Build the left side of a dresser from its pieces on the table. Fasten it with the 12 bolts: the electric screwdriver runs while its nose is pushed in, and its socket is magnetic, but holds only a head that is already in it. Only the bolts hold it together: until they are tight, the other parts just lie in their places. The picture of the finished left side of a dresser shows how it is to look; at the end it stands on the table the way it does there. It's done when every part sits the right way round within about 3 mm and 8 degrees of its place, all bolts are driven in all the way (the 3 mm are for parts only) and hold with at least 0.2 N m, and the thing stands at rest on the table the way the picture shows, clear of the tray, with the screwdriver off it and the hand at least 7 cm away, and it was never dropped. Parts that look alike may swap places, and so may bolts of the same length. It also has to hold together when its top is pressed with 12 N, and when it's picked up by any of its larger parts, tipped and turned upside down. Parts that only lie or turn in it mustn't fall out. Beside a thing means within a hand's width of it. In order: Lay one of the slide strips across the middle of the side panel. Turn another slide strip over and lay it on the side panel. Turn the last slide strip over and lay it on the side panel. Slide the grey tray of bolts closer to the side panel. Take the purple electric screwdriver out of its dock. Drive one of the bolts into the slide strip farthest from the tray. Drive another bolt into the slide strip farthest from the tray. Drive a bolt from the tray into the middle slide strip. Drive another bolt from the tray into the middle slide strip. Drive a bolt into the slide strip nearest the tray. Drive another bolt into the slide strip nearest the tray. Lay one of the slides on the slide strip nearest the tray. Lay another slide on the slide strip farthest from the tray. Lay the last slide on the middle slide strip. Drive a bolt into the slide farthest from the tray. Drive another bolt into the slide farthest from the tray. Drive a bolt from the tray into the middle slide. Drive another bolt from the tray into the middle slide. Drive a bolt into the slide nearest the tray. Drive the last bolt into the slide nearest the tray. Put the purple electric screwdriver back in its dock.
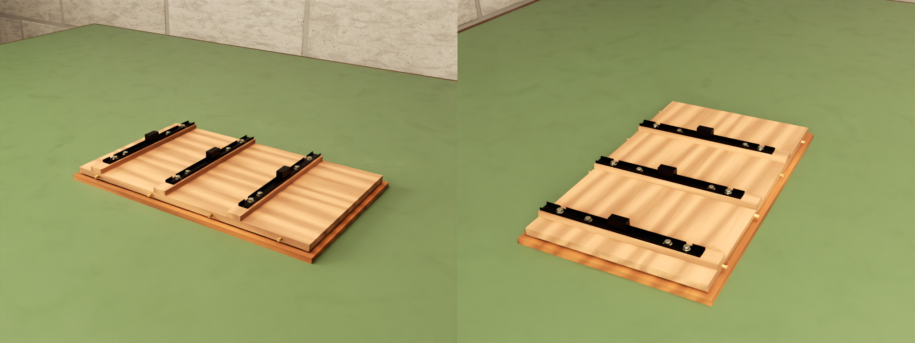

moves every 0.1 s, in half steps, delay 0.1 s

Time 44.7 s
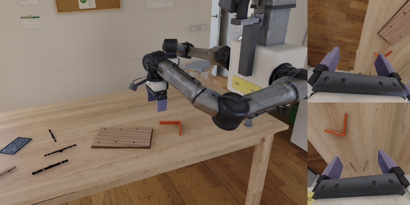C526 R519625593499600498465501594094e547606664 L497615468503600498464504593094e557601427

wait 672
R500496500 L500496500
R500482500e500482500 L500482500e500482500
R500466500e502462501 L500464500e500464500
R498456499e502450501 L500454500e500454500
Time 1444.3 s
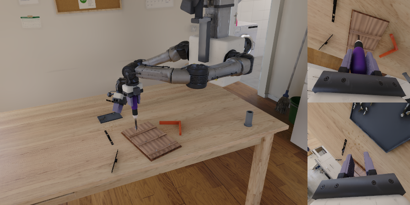C526 R429679583475580445538560570028e460639688 L464645534499600495578504562035e543600516

R473510512500514464500
R475510513500514464500
R473510515500516464500
R471512515501514466500
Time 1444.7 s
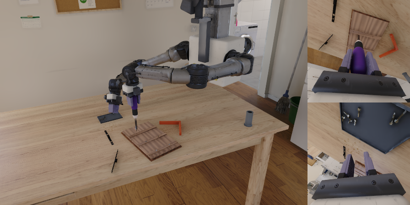C526 R423681586491584446560547564028e460639685 L464645534499600495578504562035e543600516

R470512512501514466500
R471510511500514464500
R471508511500514464500
R471508511499516466500
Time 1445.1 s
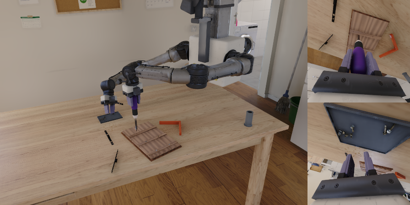C526 R417683588508584447577529557028e459640680 L464645534499600495578504562035e543600516

R473510512499516466500
R475510513501514466500
R476508512502512468500
R479504507500510474500
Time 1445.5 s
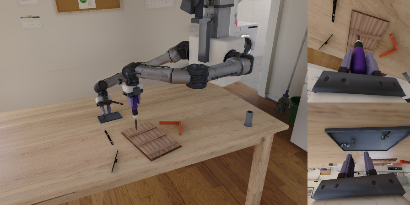C526 R411685591523580445587508549028e459641672 L464645534499600495578504562035e543600516

R486502505499508482500
R490502503500504490500
R494502501501502496500
hold
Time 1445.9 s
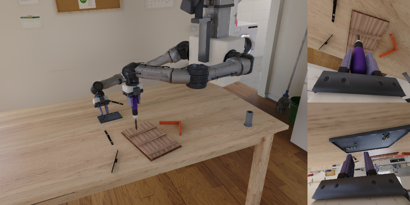C526 R408685591529577444589500545028e459641668 L464645534499600495578504562035e543600516

hold
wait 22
L499500502
L499504502
L498506503
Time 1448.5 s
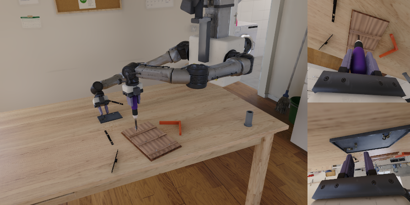C526 R408685591529577444589500545028e459641668 L463645534499600495578504562035e543601516

L499506502
L499506502
L499508502
L499508502
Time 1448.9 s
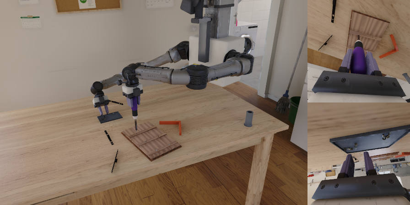C526 R408685591529577444589500545028e459641668 L463647535499600495578504562035e543602516

L500508500
L500508500
L500506500
L500506500
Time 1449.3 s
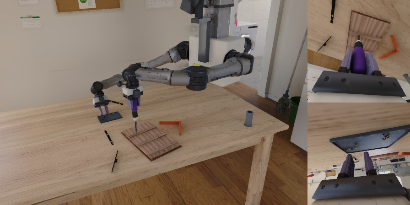C526 R408685591529577444589500545028e459641668 L463649535499600495578504562035e543603516

L498504499
L498504499
L498504499
L498506499e501496498
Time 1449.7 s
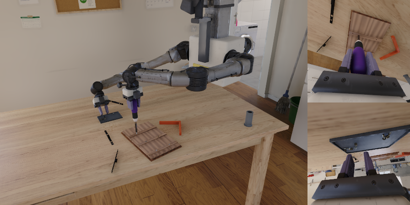C526 R408685591529577444589500545028e459641668 L463651535499600496578504562035e543604516

Re499494502 L500504500
L500502500e501500498
L500504500
hold
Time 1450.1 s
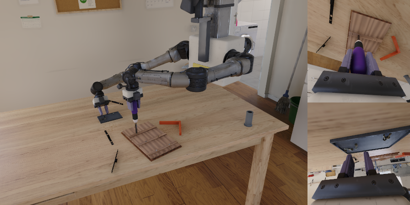C526 R408685591529578444589500545028e458639668 L463652535499600495578504562035e543604516

hold
hold
hold
hold
hold
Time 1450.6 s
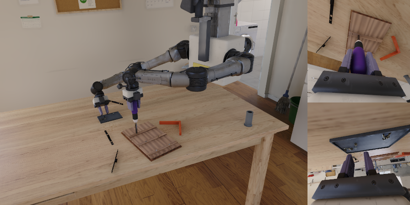C526 R408685591529577444589500545028e458639668 L463652535499600496578504562035e543604516

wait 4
L500502500
L500506500
L500508500
L500510500
hold
hold
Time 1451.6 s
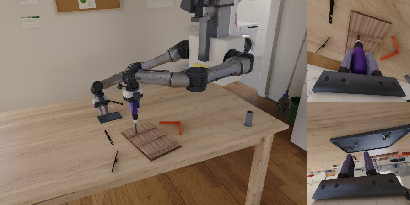C526 R408685591529577444589500545028e458639668 L463653535499600496578504562035e543604516

L500508500
hold
hold
hold
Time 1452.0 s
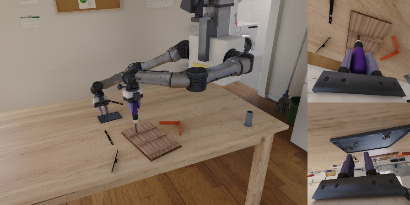C526 R408685591529577444589500545028e458639668 L463653535499600496578503562035e542604516

hold
hold
hold
L500508500e502548501
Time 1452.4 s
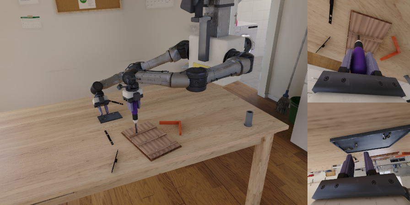C526 R408685591529577444589500545028e458639668 L463653535499600496578503562035e542604516

hold
L500508500500500503500
hold
hold
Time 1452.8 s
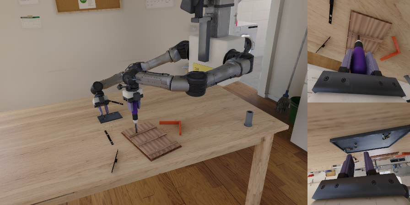C526 R408685591529577444589500545028e458639668 L463653535499600496578504562035e542610517

L500508500
hold
L500510500
hold
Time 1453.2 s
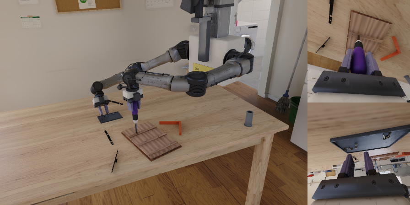C526 R408685591529577444589500545028e458639668 L463653535499600496578504562035e543610517

hold
hold
L500510500
hold
